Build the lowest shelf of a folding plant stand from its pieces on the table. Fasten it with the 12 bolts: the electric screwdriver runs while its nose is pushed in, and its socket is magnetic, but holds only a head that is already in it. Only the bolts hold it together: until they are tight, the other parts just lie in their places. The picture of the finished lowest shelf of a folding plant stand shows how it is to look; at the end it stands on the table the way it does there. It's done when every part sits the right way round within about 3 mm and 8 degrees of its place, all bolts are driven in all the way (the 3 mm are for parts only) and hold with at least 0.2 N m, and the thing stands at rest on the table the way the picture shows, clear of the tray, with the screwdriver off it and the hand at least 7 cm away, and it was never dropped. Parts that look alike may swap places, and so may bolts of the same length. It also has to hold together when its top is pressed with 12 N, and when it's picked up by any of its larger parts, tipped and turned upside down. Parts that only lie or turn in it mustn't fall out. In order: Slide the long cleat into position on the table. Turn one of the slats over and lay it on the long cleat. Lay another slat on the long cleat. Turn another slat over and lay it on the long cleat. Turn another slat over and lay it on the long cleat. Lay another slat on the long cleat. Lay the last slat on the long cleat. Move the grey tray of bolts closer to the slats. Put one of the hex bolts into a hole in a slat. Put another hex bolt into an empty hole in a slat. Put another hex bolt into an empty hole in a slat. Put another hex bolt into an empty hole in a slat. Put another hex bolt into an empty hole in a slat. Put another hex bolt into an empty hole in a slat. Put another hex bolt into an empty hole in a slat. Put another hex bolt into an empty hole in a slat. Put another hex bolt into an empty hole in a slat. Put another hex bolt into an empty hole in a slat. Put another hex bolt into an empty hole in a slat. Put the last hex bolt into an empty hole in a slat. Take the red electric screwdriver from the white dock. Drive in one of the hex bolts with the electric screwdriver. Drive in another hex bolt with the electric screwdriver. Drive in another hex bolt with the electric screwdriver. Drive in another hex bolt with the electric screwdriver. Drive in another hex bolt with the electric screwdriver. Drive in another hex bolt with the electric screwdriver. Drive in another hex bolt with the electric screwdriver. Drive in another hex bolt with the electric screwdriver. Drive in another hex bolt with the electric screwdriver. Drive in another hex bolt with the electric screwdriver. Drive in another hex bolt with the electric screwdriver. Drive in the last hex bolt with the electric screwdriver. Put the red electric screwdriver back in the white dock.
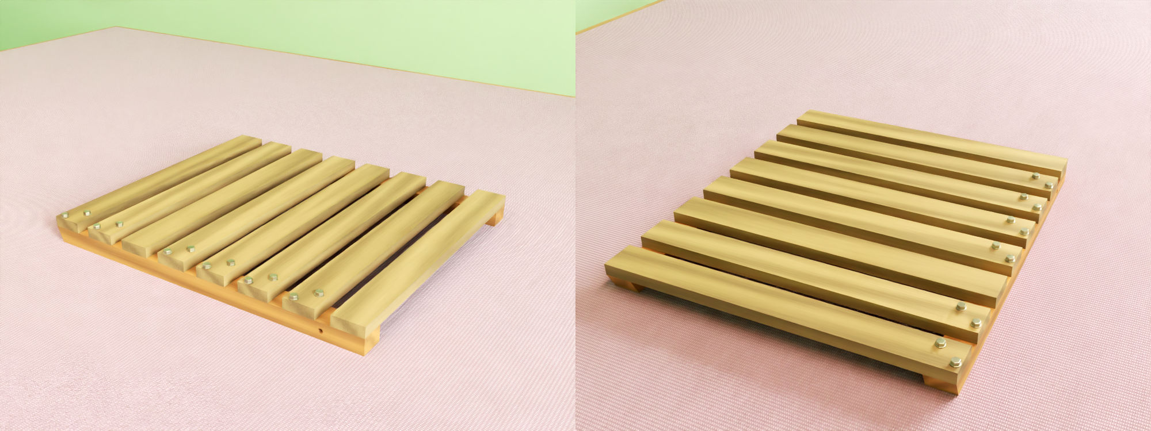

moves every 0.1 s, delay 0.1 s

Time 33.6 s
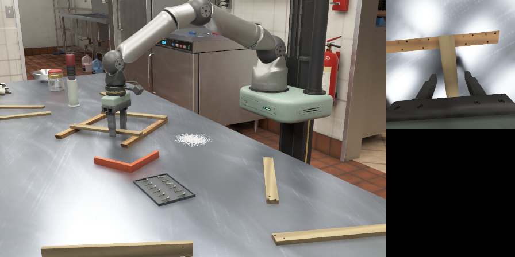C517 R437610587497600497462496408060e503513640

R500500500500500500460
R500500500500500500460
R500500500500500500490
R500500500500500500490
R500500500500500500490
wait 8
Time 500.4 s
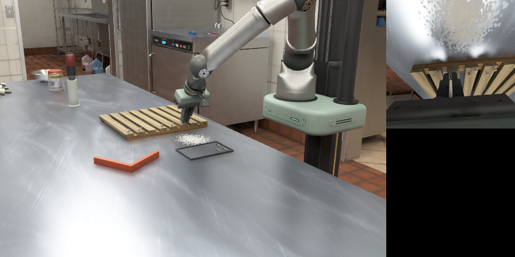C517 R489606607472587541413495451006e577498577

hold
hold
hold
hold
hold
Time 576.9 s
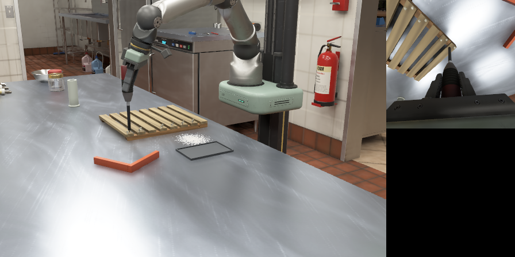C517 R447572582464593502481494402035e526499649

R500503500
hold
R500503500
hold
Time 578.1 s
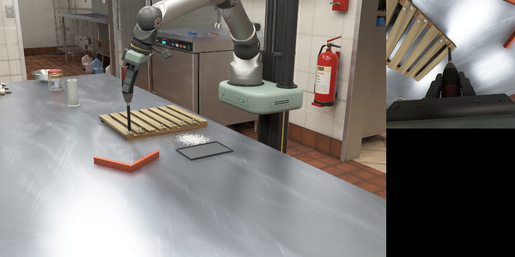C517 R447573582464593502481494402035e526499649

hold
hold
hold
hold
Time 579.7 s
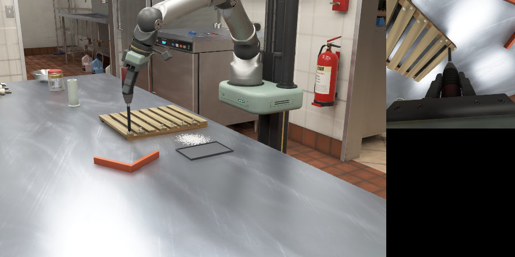C517 R447574582464593502481494402035e526499648

hold
hold
R500505501
hold
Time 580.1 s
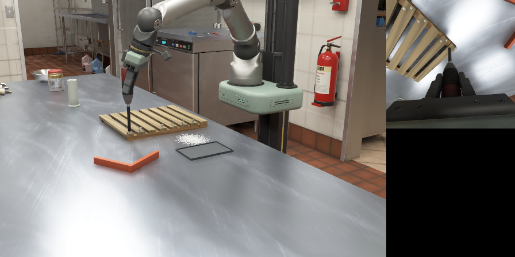C517 R447574582464593502481494402035e526500648

hold
hold
R500505501
hold
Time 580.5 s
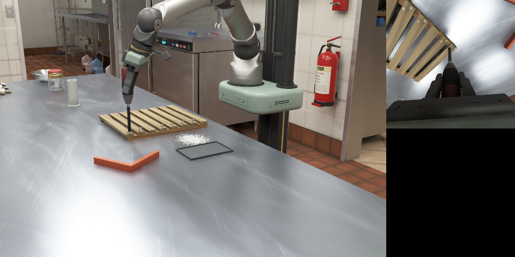C517 R447574582464593501481494402035e526499649

R500505500
hold
hold
hold
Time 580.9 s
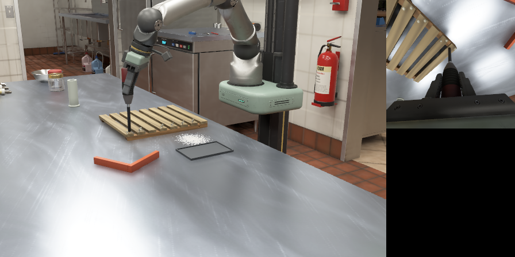C517 R447574582464593502481494402035e526499648

hold
R500505501
hold
hold
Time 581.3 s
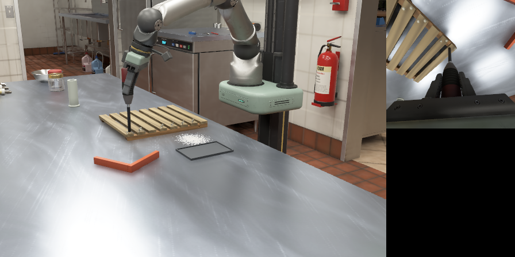C517 R447574582464593501481494402035e526499649

hold
R500505501
hold
R499505500
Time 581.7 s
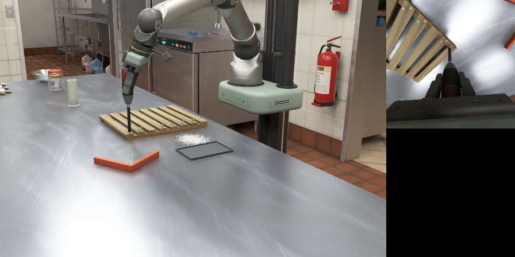C517 R447575582463593501481494402035e526499649

hold
hold
hold
hold
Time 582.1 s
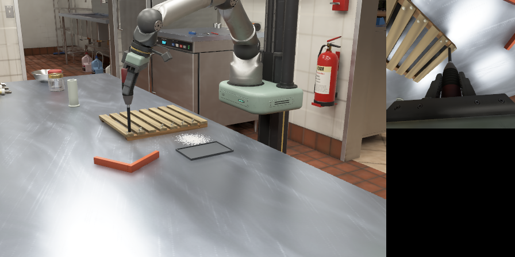C517 R447575582464593501482494402035e526500648

R500505500
hold
hold
hold
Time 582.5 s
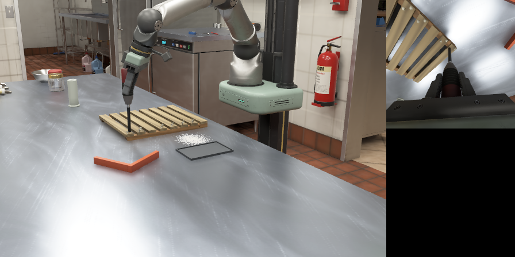C517 R447575582464593502481494402035e526500648

hold
hold
hold
hold
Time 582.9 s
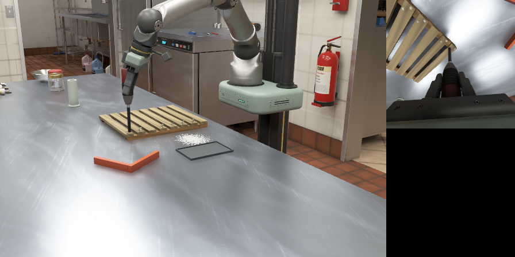C517 R447575582464593502481494402035e526500648

hold
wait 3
R500501500
R500498501499500500500
R500498504497500500500
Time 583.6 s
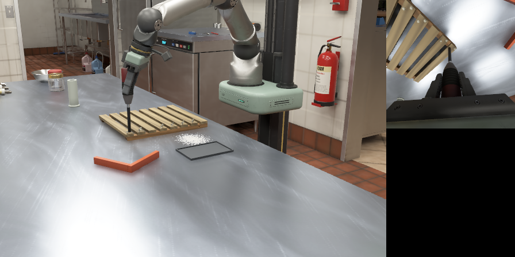C517 R447574582464593502481494402035e526500648

R500498509493500501500
R501499515488500502500
R503501521484500503500
R503502523483500503500
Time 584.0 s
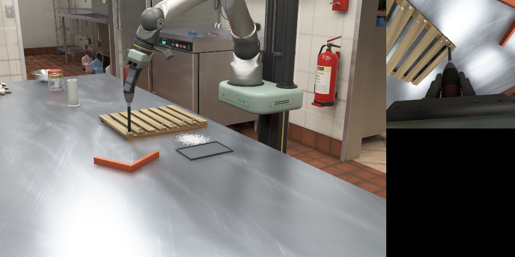C517 R448574587462591487482479404035e529491654

R504504522484501502500
R503505521486501502500
R503504518488500502500
R502500513493500501500
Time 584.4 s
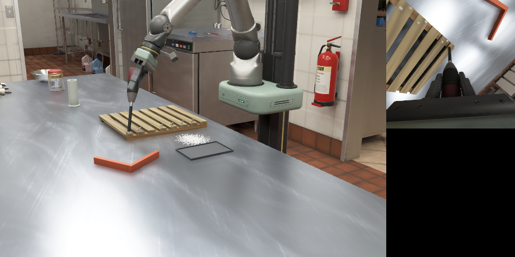C517 R449575595457584466483455412035e530478669

R501496505497500500500
R500490498501500499500
R498486493506500499500
R498485485510500498500
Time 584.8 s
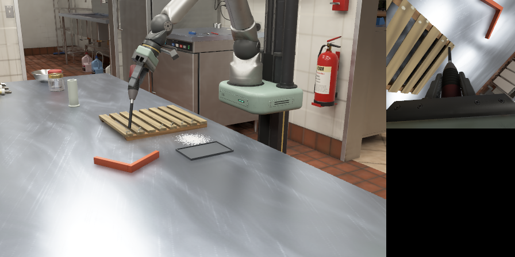C517 R449572598458582462483452414035e529475674

R497486479513500498500
R496489477514500498500
R496492477514500498500
R496495478514500498500
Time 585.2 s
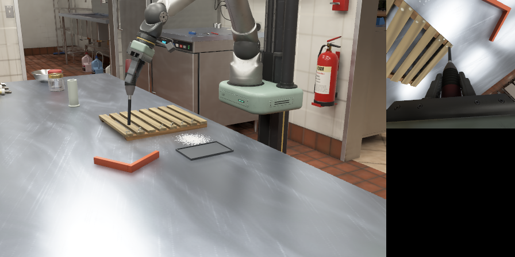C517 R448568590460589477482468407035e531482663

R497497477513500498500
R496500476513500499500
R496501479512500499500
R499501488507500499500
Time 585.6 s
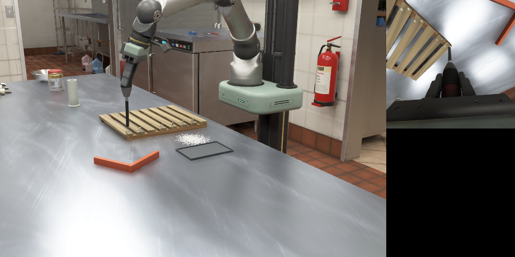C517 R447568579464593499481492402035e526497650

R500499497
hold
hold
hold
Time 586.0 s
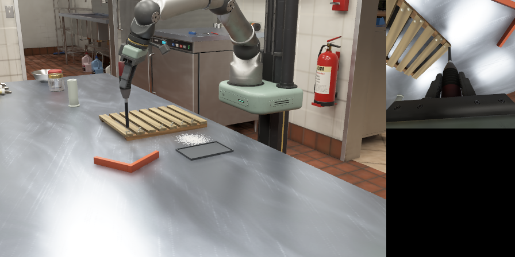C517 R446568577464593503481496402035e523504647

hold
hold
hold
hold
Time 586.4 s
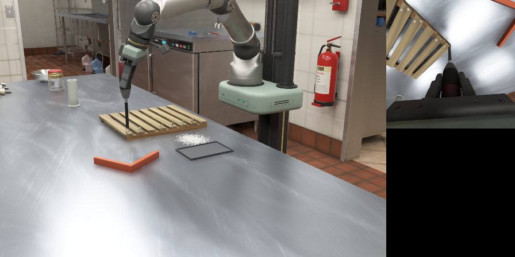C517 R446568577464593503481495402035e523504647

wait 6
R499501500
R498503500
R498505500
R500505501
R501504501
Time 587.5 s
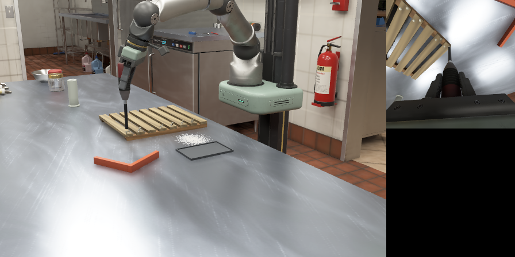C517 R446570577464593503481495402035e522505646

R501503500
R501503500
R500502500
R500503500
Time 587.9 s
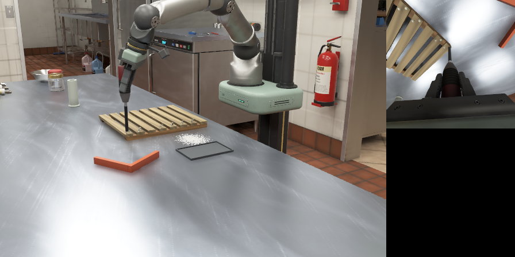C517 R446572577464593503481495402035e523505646

hold
R500503500
R500504500
hold
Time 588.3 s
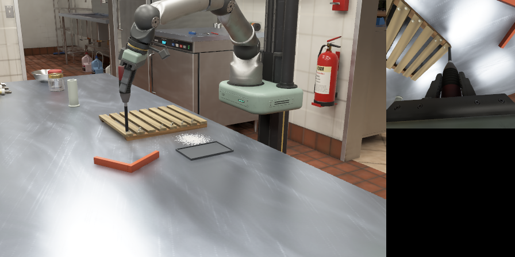C517 R446572577464593503481495402035e523505646

R499504500
hold
R500505500
hold
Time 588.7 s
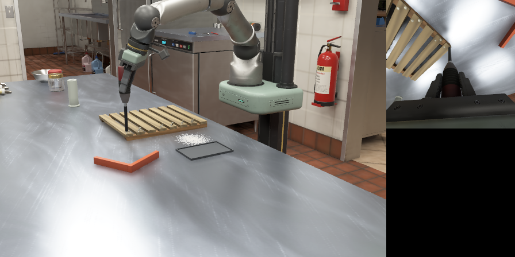C517 R446572577464593503481495402035e523505646

R500505500
hold
hold
hold
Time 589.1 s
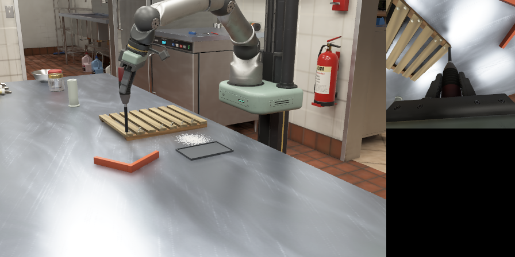C517 R446573577464593503481495402035e523505646

hold
hold
hold
hold
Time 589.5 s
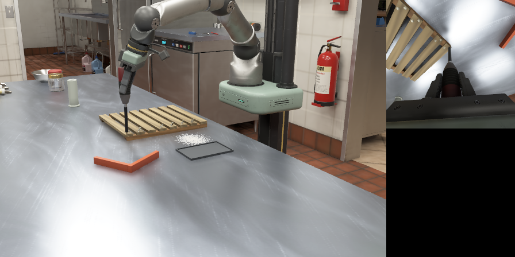C517 R446573577464593503481495402035e523505646

hold
hold
hold
R500505500
